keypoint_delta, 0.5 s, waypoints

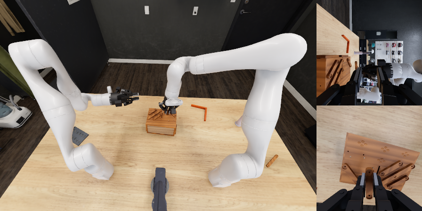R 60 611 463, -9 100 0, -99 -9 -13, 13. L -147 551 528, 97 8 21, 8 -100 0, 31. Camera 1581, 0 77 64, 100 0 0

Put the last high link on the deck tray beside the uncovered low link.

R494521484505498507537503492 L500500500
